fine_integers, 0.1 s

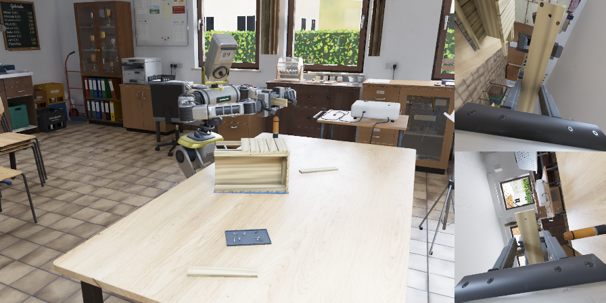R 487 -12 334, -1 100 0, 1 0 -100, 54. L 411 15 334, 0 -100 0, 0 0 100, 35. Base. Camera 1633 -1583 662, -66 70 -29, 73 69 0
48730,-1222,33407,-15721,-157,-18,5441,41077,1501,33355,15696,63,-11,3515,0,0,0

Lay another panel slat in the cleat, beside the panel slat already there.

48758,-633,33401,-15732,-147,-34,5441,41068,1508,33360,15691,56,-6,2517,-1,5,0
